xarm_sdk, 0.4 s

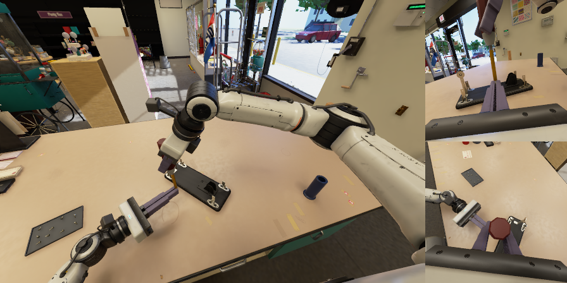R 478 47 227, 25 44 -86, 87 -49 1, 30. L 468 46 86, 51 -86 -7, -86 -51 0, 3. Base. Head -14 40. Camera 153 -21 567, 75 -19 -64, -25 -97 0
right.set_servo_cartesian([478.2, 47.0, 227.0, 179.6, -30.3, 61.1])
right.set_gripper_position(202)
left.set_servo_cartesian([468.0, 46.4, 85.7, 178.5, -85.8, -57.6])
left.set_gripper_position(19)
base.move(0.0, 0.0, 0.0)
head.move(-14.3, 39.7)

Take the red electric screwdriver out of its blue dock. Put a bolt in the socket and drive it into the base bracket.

right.set_servo_cartesian([477.4, 46.9, 223.4, 180.1, -30.1, 60.8])
right.set_gripper_position(0)
left.set_servo_cartesian([468.0, 45.6, 85.0, 178.1, -87.1, -56.6])
left.set_gripper_position(32)
